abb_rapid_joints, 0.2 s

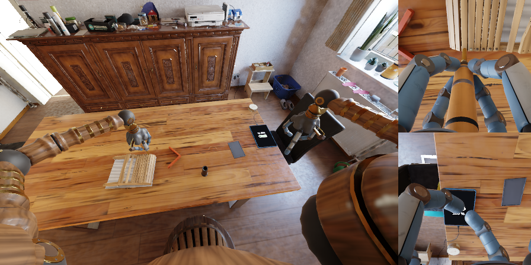R joints 92 83 -101 104 80 -81 -32, 518 -632 318, 0 -1 -100, 70 71 0, 9, tips 0 -15 163, 146 0 158, 0 14 163, -146 0 158. L joints 53 73 -108 95 71 -74 -3, 668 286 183, 0 -1 -100, -63 77 -1, 23, tips 0 21 179, 23 0 179, 0 -22 178, -20 0 178. Torso joints 514. Base. Camera 111 -13 992, 61 -9 -79, -14 -99 0
T_ROB_R: MoveAbsJ [91.8,83.2,-100.6,104.1,80.4,-81.1,-31.6], vmax, fine, tool0;
T_ROB_R: g_MoveTo 9.4;
T_ROB_R: Set_thumb [0.0,-14.6,163.3];
T_ROB_R: Set_index [145.8,0.0,157.5];
T_ROB_R: Set_middle [0.4,14.4,162.8];
T_ROB_R: Set_ring [-145.7,0.1,157.8];
T_ROB_L: MoveAbsJ [52.8,73.1,-107.8,95.3,71.0,-73.8,-3.1], vmax, fine, tool0;
T_ROB_L: g_MoveTo 22.8;
T_ROB_L: Set_thumb [0.0,20.9,178.5];
T_ROB_L: Set_index [22.9,-0.1,178.9];
T_ROB_L: Set_middle [0.1,-21.5,177.9];
T_ROB_L: Set_ring [-19.8,0.4,178.3];
Set_torso [514.2];
Set_base [0.0,0.0,0.0];

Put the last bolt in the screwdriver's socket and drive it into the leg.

T_ROB_R: g_MoveTo 9.7;
T_ROB_R: Set_index [145.4,0.0,157.8];
T_ROB_R: Set_middle [0.4,14.7,163.0];
T_ROB_R: Set_ring [-145.6,0.1,157.9];
T_ROB_L: MoveAbsJ [52.9,73.1,-107.8,95.2,71.1,-73.7,-3.3], vmax, fine, tool0;
T_ROB_L: g_MoveTo 8.4;
T_ROB_L: Set_thumb [2.0,0.9,166.6];
T_ROB_L: Set_index [-10.1,-0.1,157.8];
T_ROB_L: Set_middle [0.2,7.5,159.0];
T_ROB_L: Set_ring [10.2,0.2,159.2];
